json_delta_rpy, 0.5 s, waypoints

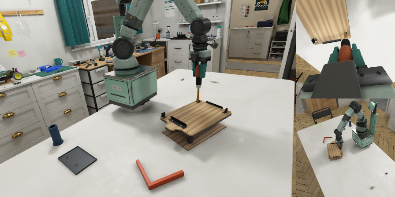R 392 68 238, 0 0 -100, -95 32 0, 34. Camera 717 -763 517, -57 71 -41, 80 59 -8

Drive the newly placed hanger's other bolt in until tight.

{"arm": {"position": {"x": 0.0, "y": 0.1, "z": 1.4}, "rotation": {"roll": 0.0, "pitch": -0.1, "yaw": 0.0}, "grip": 0.26}}
